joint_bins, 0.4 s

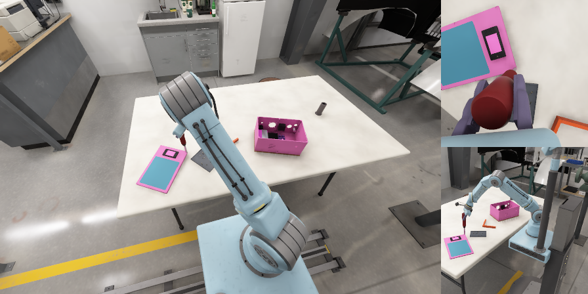R joints -32 48 -26 96 61 40 74, 648 212 955, 31 34 -89, 81 -59 5, 34. Torso joints 584. Base. Camera 14 165 1566, 61 -16 -78, -25 -97 0

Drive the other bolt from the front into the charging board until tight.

126 128 126 129 131 124 133 0 128 128 128 128
